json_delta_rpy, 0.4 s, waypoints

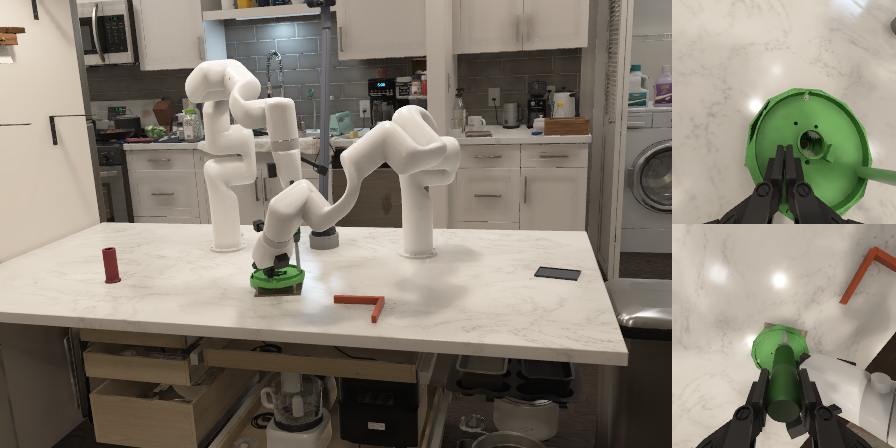R 414 46 238, -2 5 -100, 89 45 1, 30. L 476 -11 70, -51 -40 -76, -70 70 10, 3. Camera 2055 645 603, -93 -27 -24, -27 96 -5

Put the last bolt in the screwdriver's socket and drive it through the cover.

{"right": {"position": {"x": 0.2, "y": 0.0, "z": -4.8}, "rotation": {"roll": 0.1, "pitch": 0.4, "yaw": 0.0}, "grip": 0.23}, "left": {"position": {"x": -1.0, "y": 1.8, "z": -4.6}, "rotation": {"roll": 0.4, "pitch": 0.2, "yaw": 0.0}, "grip": 0.07}}
